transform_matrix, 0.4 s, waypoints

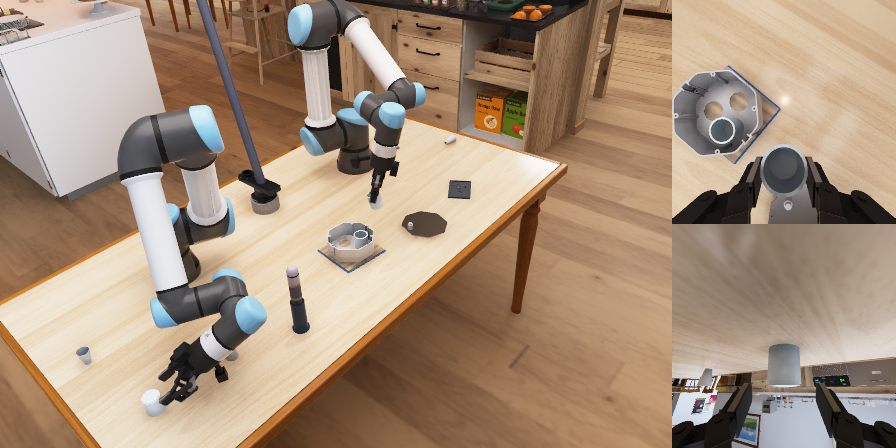R 478 -703 65, -41 -71 -57, 86 -50 0, 66. L 408 135 149, -19 -11 -98, -54 84 0, 43. Camera 1403 -985 1093, -59 56 -58, 72 69 -8
right matrix: 0.289 0.864 -0.412 0.478 0.493 -0.503 -0.710 -0.703 -0.821 0.002 -0.571 0.065; gripper: 0.066
left matrix: -0.824 -0.535 -0.187 0.408 -0.523 0.845 -0.114 0.135 0.219 0.004 -0.976 0.149; gripper: 0.043

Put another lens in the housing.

left matrix: -0.807 -0.389 -0.444 0.393 -0.338 0.921 -0.194 0.011 0.484 -0.006 -0.875 0.121; gripper: 0.030
